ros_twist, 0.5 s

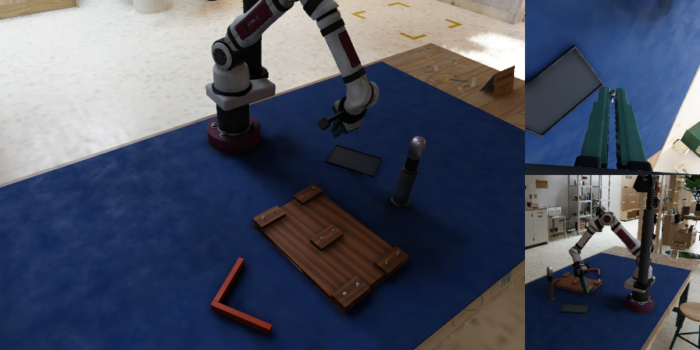R 257 190 102, -52 26 -81, -83 7 55, 6. Camera 923 -510 741, -63 42 -65, 55 83 1

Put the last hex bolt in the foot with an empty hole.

twist: {linear: {x: 0.022, y: -0.162, z: -0.031}, angular: {x: -0.66, y: 0.17, z: 0.15}}
gripper: {position: 0.000}
